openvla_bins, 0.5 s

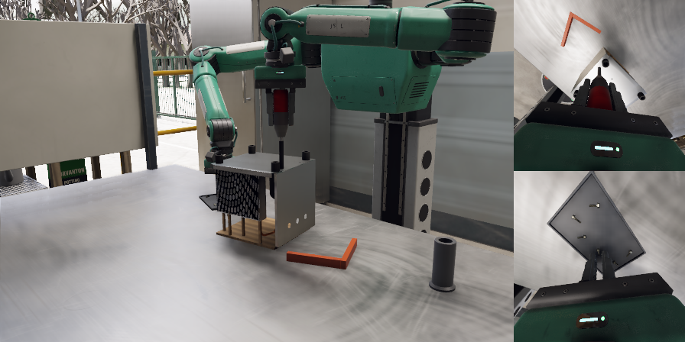R -105 76 1487, 3 97 23, -99 0 14, 11. L 55 -115 1049, 3 97 24, -100 1 8, 34. Camera 438, -3 -97 -24

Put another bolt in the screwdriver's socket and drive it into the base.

128 129 128 128 128 128 0 128 128 128 128 128 128 56
